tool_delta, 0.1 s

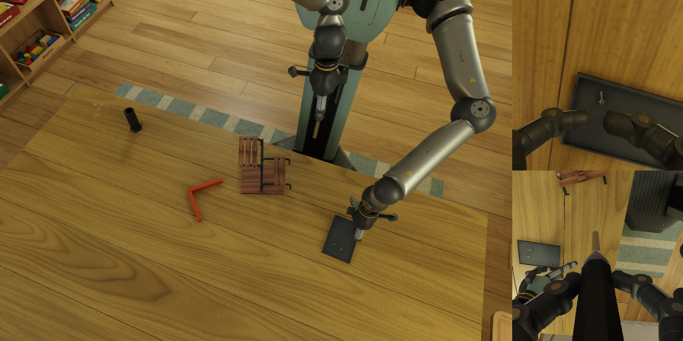R 186 763 697, 6 100 -2, 18 1 98, 21, tips 0 -21 144, 23 77 145, 0 18 145, -23 78 145. L 337 1107 478, 1 100 7, -22 7 -97, 9, tips 0 14 129, 23 -103 129, 0 -13 131, -23 -96 135. Base. Camera 1143, 0 85 53, 100 0 0

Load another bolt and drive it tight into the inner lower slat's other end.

R500500499500500500485t500521491m500470484r500501500 L501500511502500499501t500501500i500501501m500500500r500496496 B500500500
